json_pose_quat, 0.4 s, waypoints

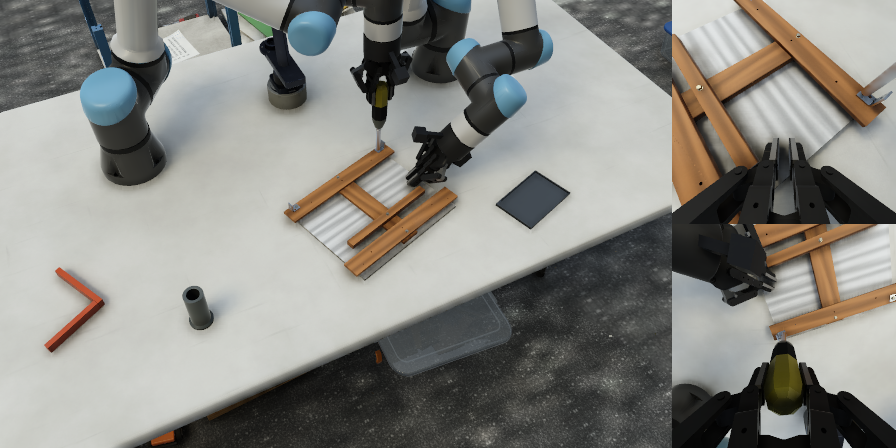R 295 107 199, 1 1 -100, -2 -100 -1, 33. L 414 145 32, -21 -57 -80, -94 34 0, 11. Camera 1210 -422 1073, -56 26 -78, 43 90 -1
{"right": {"position": [0.295, 0.107, 0.199], "rotation": [0.005, -1.000, 0.011, -0.007], "gripper": 0.033}, "left": {"position": [0.414, 0.145, 0.032], "rotation": [0.260, 0.544, -0.777, 0.182], "gripper": 0.011}}

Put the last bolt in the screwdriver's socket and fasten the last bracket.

{"right": {"position": [0.295, 0.107, 0.194], "rotation": [0.004, -1.000, 0.011, -0.007], "gripper": 0.022}, "left": {"position": [0.413, 0.145, 0.031], "rotation": [0.259, 0.544, -0.777, 0.181]}}
